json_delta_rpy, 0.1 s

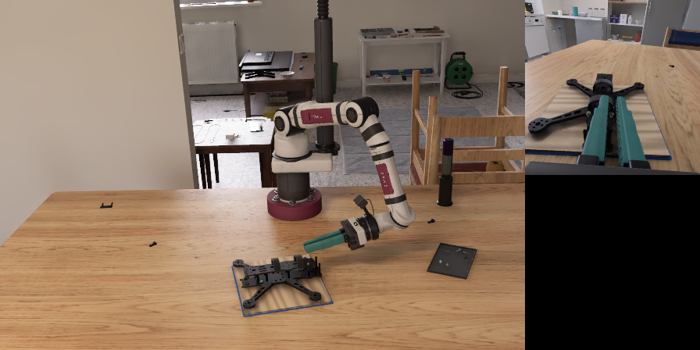R 380 53 80, 25 -95 -20, -97 -25 -3, 10. Camera 1703 94 830, -92 -10 -38, -9 99 -6

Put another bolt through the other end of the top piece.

{"arm": {"position": {"x": 0.0, "y": 0.1, "z": 0.5}}}
